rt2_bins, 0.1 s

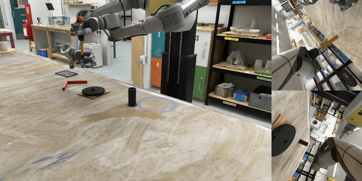R 621 -116 158, 58 79 -20, -80 60 7, 0, tips 19 46 122, 20 57 123, 7 48 68, -11 47 60. L 729 -59 346, 92 38 -11, -37 92 9, 0, tips 22 -64 115, 22 -41 73, 6 -40 73, -10 -36 68. Base. Camera 1307 857 457, -69 -63 -35, -67 74 1

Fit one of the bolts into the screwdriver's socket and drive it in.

0 128 128 128 128 128 128 255 128 128 128 128 128 128 128 128 128 128 128 128 125 126 125 128 128 128 255 128 128 128 128 128 128 128 128 128 128 128 128 128 128 128
